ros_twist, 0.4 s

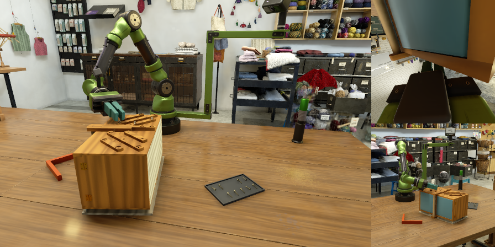R 426 -7 201, 61 75 -25, -78 62 -4, 10. Camera 1021 324 400, -93 -19 -33, -21 98 1

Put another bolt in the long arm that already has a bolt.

twist: {linear: {x: -0.001, y: 0.000, z: 0.013}, angular: {x: 0.00, y: 0.00, z: 0.00}}
gripper: {position: 0.010}
